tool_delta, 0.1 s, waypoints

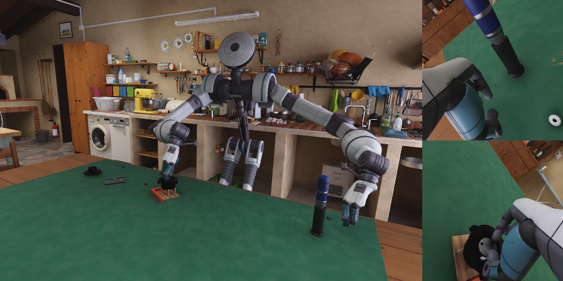R -210 444 1151, -23 97 3, -17 -1 -99, 11, tips 24 35 134, 26 77 136, 9 56 79. L 537 490 839, 0 100 0, 69 0 72, 11, tips 24 -36 133, 26 -81 135, 8 -54 93. Base. Camera 531, 1 21 98, 100 -2 0

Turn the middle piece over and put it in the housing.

R499499502501502505489t502515493i503485492m500500500 L501499499500500499501t500501501i500500500m500500500 B501500500
